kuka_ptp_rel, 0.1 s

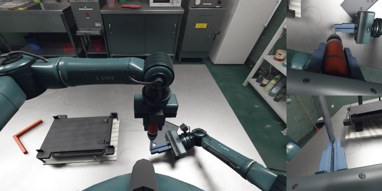R joints 25 29 -53 66 -45 75 -115, 361 -40 833, -26 97 -4, 97 26 0, 3. L joints 85 11 -87 105 -94 94 96, 358 -31 1014, 0 1 -100, 3 -100 -1, 34. Torso joints 454. Base. Head 0 44. Camera 112 0 1385, 72 0 -69, 0 -100 0

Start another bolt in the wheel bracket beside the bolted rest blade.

R: GRIP(4.9)
L: GRIP(24.1)
